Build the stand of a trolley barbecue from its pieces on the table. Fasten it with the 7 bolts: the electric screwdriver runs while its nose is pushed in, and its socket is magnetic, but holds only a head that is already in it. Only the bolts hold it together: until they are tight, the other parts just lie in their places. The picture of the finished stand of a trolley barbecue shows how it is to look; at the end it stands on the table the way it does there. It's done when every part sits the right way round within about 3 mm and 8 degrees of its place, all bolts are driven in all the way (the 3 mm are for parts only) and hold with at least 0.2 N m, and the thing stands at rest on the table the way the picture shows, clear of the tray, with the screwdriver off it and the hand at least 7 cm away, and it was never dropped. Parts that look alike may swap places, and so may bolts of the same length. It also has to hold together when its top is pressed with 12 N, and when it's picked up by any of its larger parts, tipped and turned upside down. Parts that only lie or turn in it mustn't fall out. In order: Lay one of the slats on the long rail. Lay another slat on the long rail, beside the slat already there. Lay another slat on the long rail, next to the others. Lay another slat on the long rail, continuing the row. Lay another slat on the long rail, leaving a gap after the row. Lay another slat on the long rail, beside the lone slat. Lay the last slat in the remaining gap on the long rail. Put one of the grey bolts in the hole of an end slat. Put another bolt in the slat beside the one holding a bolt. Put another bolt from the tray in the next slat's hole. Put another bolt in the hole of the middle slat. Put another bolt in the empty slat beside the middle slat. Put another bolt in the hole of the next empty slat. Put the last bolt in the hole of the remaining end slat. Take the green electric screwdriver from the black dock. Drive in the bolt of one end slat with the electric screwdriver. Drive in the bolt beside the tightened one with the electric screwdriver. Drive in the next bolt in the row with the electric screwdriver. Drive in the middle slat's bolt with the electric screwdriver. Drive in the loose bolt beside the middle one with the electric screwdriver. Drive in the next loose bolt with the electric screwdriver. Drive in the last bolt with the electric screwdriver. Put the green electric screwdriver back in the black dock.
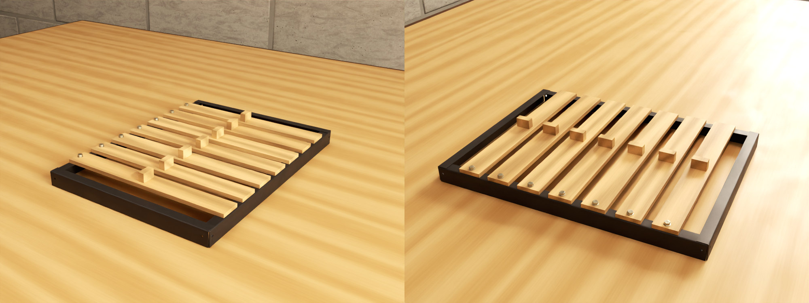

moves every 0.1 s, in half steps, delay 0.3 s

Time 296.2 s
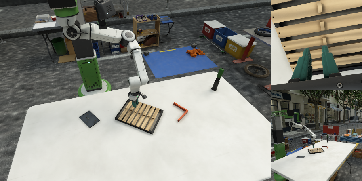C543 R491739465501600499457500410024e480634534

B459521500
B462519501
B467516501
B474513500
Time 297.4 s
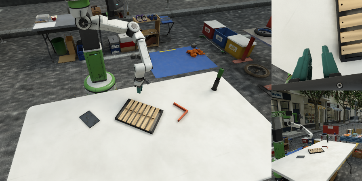C543 R500739504501600499457500410024e488634571

hold
hold
hold
hold
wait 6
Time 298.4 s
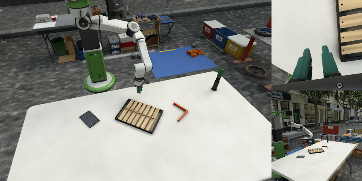C543 R500739504501600499457500410024e488634571

hold
R500500500500500500486
R493500496502498501500
R479498491502494504500
R456498481504488508500
R433502471505480512500
R413502461504476517500
R402502458505472519500e497524466
R398502454505470519500
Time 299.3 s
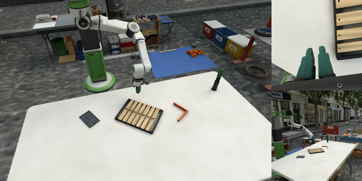C543 R496739502498600501461500408009e488635570

R398506451505470519500
R398506451503470521500
R399506450501470521500e483540470
R400506451501470521500
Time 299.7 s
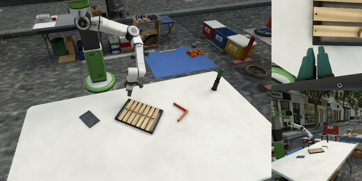C543 R476740493484599503481500402009e487640563

R402504449499470520500
R403502448498470522500
R403502448496470520500e476544482
R402502449495470519500
